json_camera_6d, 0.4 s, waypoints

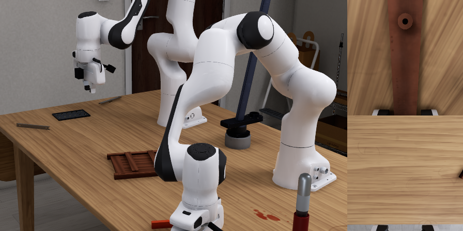R -320 -104 2106, -2 95 30, 56 26 -79, 34. L 61 350 1396, -2 95 31, -56 25 -79, 32. Camera 774, 2 -95 -31
{"right": {"position": [-0.320, -0.104, 2.106], "rotation": [0.828, -0.156, 0.539, 0.561, 0.262, -0.786], "gripper": 0.034}, "left": {"position": [0.061, 0.350, 1.396], "rotation": [0.826, 0.188, -0.532, -0.564, 0.246, -0.788], "gripper": 0.032}}

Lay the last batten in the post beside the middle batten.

{"right": {"position": [-0.320, -0.104, 2.106], "rotation": [0.828, -0.157, 0.539, 0.561, 0.262, -0.785], "gripper": 0.034}, "left": {"position": [0.061, 0.347, 1.395], "rotation": [0.825, 0.188, -0.532, -0.564, 0.246, -0.788], "gripper": 0.000}}
